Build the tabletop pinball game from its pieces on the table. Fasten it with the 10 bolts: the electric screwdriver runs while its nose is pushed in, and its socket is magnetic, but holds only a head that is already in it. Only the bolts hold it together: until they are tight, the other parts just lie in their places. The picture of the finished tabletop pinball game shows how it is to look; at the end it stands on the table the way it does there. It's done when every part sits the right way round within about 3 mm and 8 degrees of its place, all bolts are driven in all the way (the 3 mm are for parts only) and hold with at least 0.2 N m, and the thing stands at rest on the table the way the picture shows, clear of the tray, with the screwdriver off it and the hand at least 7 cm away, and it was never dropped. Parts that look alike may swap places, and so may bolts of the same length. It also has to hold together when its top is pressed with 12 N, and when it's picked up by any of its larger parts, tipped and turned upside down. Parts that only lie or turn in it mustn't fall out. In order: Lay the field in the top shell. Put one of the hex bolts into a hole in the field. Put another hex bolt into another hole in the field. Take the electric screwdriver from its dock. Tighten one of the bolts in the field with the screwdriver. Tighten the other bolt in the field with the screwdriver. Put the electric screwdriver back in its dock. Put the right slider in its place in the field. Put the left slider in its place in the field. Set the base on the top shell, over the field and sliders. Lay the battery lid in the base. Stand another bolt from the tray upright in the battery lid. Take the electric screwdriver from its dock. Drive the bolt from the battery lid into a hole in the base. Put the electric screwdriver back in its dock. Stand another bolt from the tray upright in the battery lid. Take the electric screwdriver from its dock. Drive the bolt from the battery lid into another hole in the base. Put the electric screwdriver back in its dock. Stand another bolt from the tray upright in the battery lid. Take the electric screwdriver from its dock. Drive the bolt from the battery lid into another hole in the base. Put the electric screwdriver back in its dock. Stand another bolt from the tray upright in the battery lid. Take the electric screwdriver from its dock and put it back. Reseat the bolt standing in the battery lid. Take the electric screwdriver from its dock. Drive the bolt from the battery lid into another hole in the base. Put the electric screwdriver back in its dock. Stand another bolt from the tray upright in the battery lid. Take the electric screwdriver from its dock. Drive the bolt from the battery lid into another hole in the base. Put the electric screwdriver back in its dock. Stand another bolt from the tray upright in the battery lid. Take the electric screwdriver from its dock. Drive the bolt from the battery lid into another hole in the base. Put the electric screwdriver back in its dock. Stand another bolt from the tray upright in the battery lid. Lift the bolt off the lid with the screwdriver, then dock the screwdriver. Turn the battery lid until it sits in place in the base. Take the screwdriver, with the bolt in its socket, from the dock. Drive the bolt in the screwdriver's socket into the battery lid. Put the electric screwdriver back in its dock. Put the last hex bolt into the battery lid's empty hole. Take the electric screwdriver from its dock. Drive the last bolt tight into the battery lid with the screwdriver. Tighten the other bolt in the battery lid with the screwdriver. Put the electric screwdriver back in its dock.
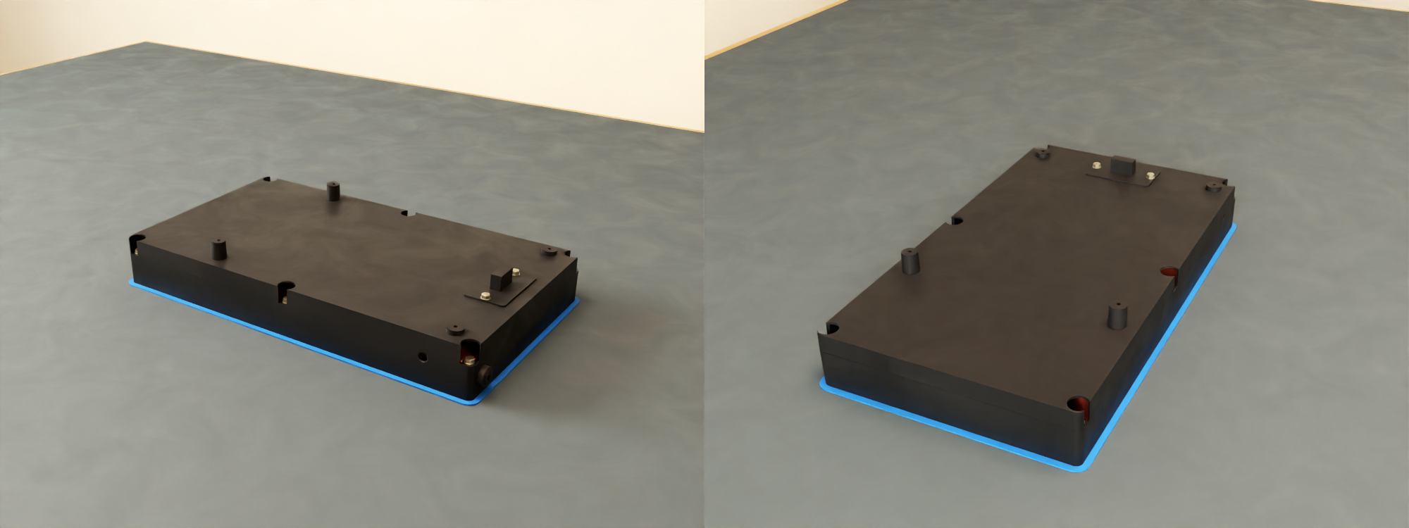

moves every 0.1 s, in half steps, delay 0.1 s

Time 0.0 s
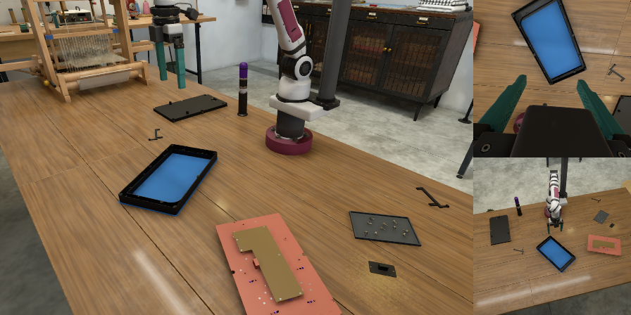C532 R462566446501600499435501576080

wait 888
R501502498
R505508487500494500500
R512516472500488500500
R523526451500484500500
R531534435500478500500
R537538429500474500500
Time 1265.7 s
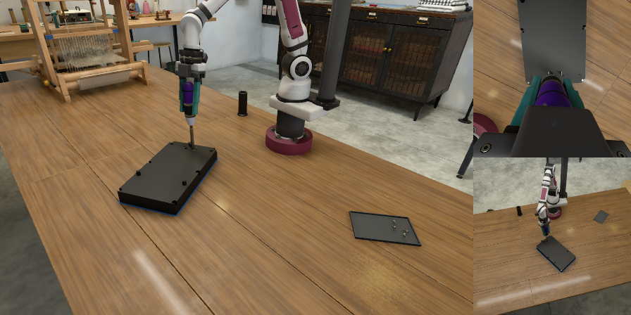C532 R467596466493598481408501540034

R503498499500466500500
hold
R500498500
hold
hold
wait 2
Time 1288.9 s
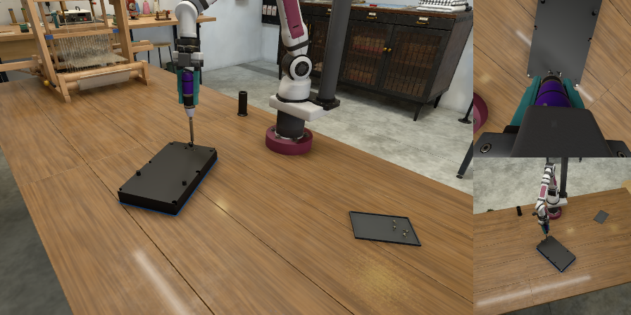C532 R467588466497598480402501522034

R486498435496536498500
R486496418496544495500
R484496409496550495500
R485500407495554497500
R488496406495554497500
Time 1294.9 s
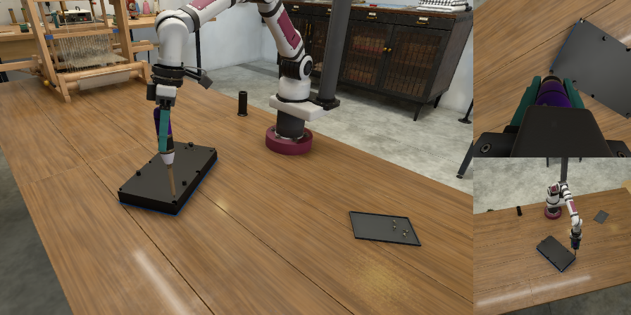C532 R461591404485598486488512599034

hold
hold
hold
hold
hold
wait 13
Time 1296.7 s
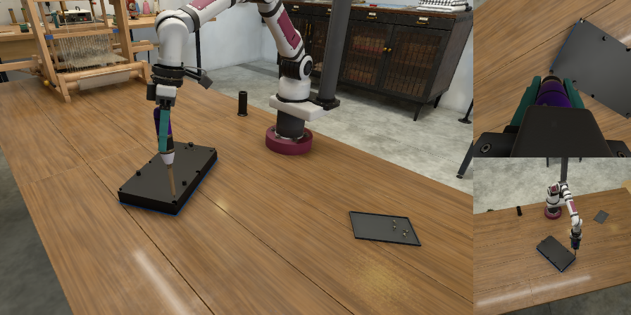C532 R461591404485598486488512599034

hold
hold
hold
hold
hold
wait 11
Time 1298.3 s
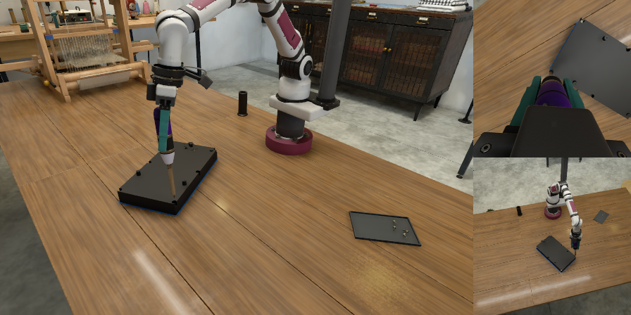C532 R461591404485598486488512599034

hold
hold
hold
hold
hold
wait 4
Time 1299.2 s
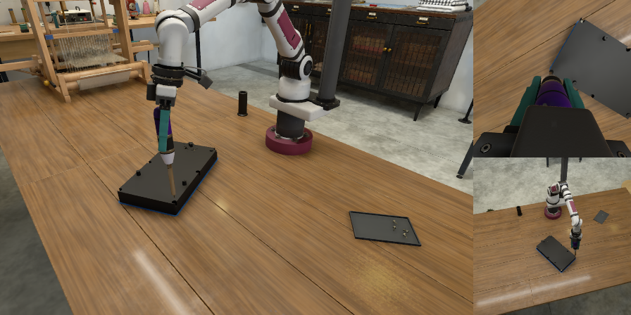C532 R461591404485598486488512599034

hold
hold
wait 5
R500502500
R498516499
R499524497
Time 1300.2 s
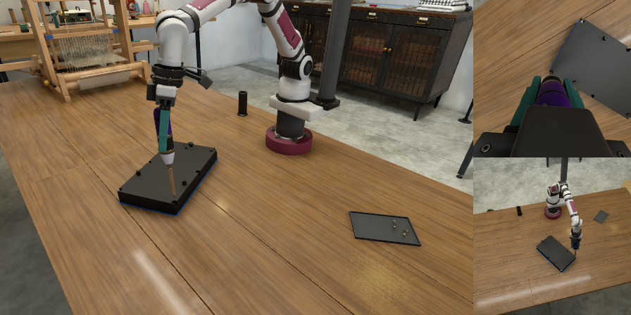C532 R461591404485598486488512599034

R503520495
R504514493
R502510496
R500506500
R498502504
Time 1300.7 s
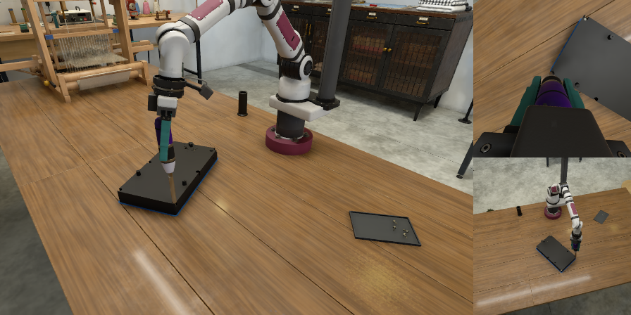C532 R462596403485598487488512599034

hold
R500500504
R497500505
R497500505
R499498502502500501500
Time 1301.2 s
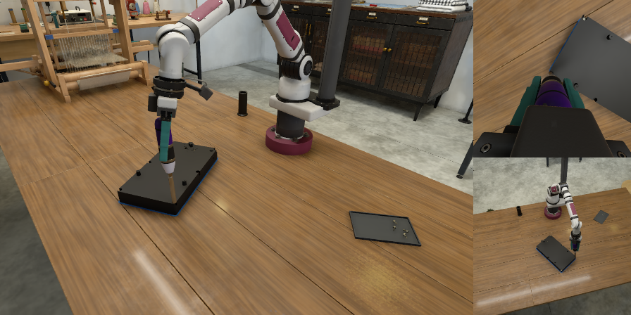C532 R461597404485598486488512599034

R502496496506500505500
R504498493510500507500
R505498491511500505500
R504498493511500505500
R504498493511500505500
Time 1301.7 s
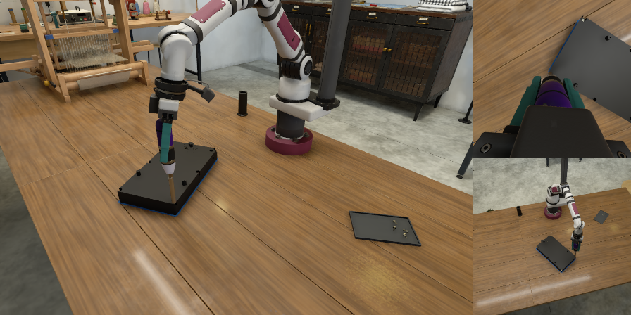C532 R462597402482598491488507599034

R503498495509500505500
hold
hold
R499498502
hold
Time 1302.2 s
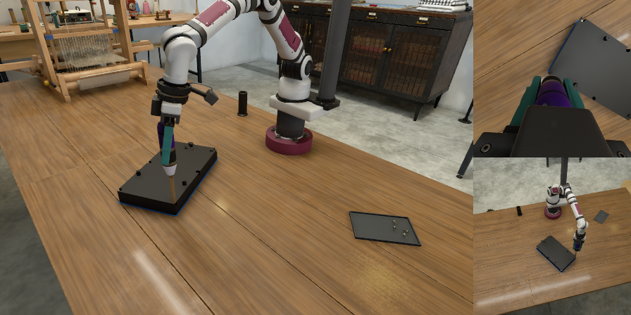C532 R463597401480598496488502599034

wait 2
R500500500
R501504498
R502506496
R501508498
hold
R501504498
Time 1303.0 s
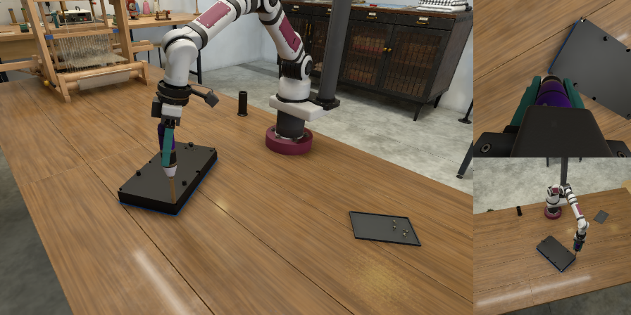C532 R463597400479598497488501599034

R503502499
R503502499
R502504501
R501504503
hold
